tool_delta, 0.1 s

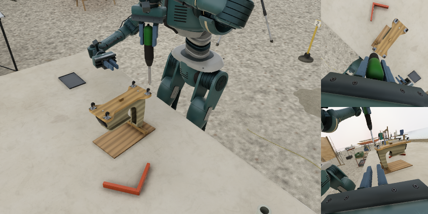R -221 634 1174, 60 0 -80, -80 -1 -60, 15. L -43 400 926, -4 99 -12, -95 0 31, 34. Base. Camera 800, 0 60 80, 100 0 0

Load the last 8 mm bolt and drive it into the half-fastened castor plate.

R500500500500500500500 L503496510500500500466 B500500500
